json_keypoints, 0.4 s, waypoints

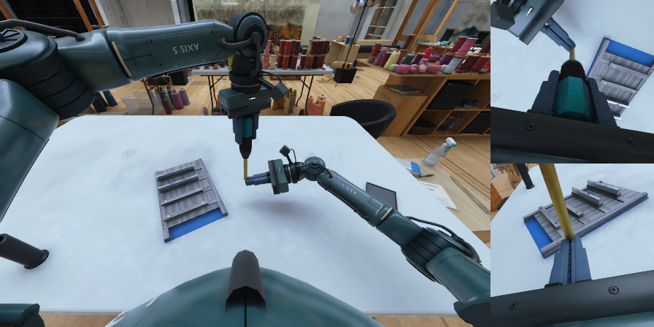R 480 -12 84, 0 96 -27, 100 0 0, 1. L 479 -1 260, 1 0 -100, -54 84 0, 34. Base. Head 0 42. Camera 113 0 494, 74 0 -67, 0 -100 0
{"right": {"points": [480.9, -127.7, 116.4, 469.6, -12.1, 84.4, 491.0, -12.0, 84.3]}, "left": {"points": [478.5, -1.2, 380.1, 464.6, 21.6, 260.1, 493.8, -23.5, 260.1]}, "base": [0.0, 0.0, 0.000], "head": [0.001, 0.732]}

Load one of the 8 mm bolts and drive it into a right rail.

{"right": {"points": [480.4, -129.3, 92.7, 470.0, -9.6, 85.0, 490.0, -9.5, 85.2]}, "left": {"points": [478.1, -1.1, 376.8, 473.5, 7.7, 256.8, 484.4, -9.3, 256.8]}, "base": [0.0, 0.2, 0.000]}
